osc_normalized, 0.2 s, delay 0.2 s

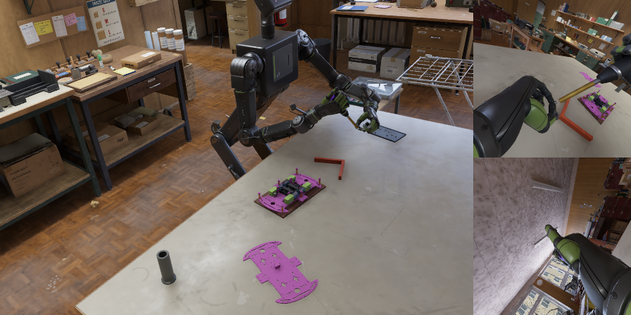R 462 -118 1100, 14 76 63, 94 -31 16, 0, tips 67 95 80, 22 50 79, 5 47 78, -12 45 77, -29 49 77. L 520 -49 882, -28 -84 -47, -93 37 -9, 0, tips 19 -41 105, 19 -53 107, 7 -45 63, -10 -43 56, -22 -42 51. Base. Camera 1186 -1561 1759, -58 63 -52, 77 64 -9

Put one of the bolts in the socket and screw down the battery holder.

[-0.124, 0.079, 0.036, 0.000, 0.000, 0.000, 1.00, 0.000, 0.000, 0.000, 0.000, 0.000, 0.000, 0.000, 0.000, 0.000, 0.000, 0.000, 0.000, 0.000, 0.000, 0.000, -0.124, 0.074, 0.042, 0.000, 0.000, 0.000, 1.00, 0.000, 0.000, 0.000, 0.000, 0.000, 0.000, 0.000, 0.000, 0.000, 0.000, 0.000, 0.000, 0.000, 0.000, 0.000, 0.000, 0.000, 0.000]
